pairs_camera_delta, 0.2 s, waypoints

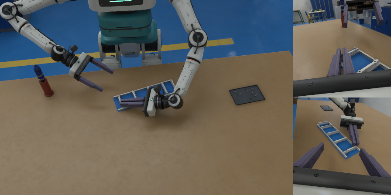R -198 -85 1439, 87 49 10, -35 75 -56, 109. L -112 26 1418, -94 3 34, 18 -80 57, 6. Base. Camera 1920, -5 -62 -78

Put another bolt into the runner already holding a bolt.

R: position x=+0 y=+0 z=+0 rotation rx=+0.1 ry=+0.0 rz=+0.0 | L: position x=+0 y=+0 z=+2 rotation rx=-0.1 ry=+0.2 rz=-0.2 grip=-6 | base forward=+0 left=+0 turn_left=+0.0
